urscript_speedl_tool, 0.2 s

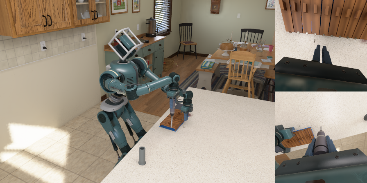R 241 722 1458, 0 100 1, -55 0 -84, 32. L 379 919 1616, 0 100 0, 63 0 78, 8. Base. Camera 985, 0 39 92, 100 0 0

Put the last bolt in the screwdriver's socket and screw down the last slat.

speedl(in_tool([0.000, 0.000, 0.000, 0.00, 0.00, 0.00]), a=5) # right
rq_move(255) # right
speedl(in_tool([0.000, 0.000, 0.000, 0.00, 0.00, 0.00]), a=5) # left
rq_move(234) # left
set_base([0.000, -0.097, 0.01])
